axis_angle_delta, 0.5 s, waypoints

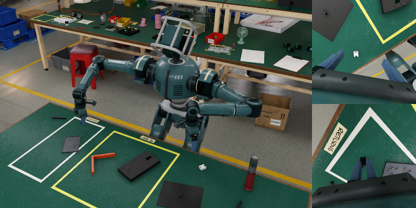R 369 -485 52, 0 0 -100, 59 81 0, 13. L 359 250 172, 0 0 -100, -77 -64 0, 110. Base. Camera 1548 721 1202, -74 -42 -53, -49 87 -1

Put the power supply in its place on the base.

right position: 2.5 19.5 3.1; rotation: 0.00 -0.01 -1.00 28.1; gripper: 0.0
base: 0.0 0.0 0.0
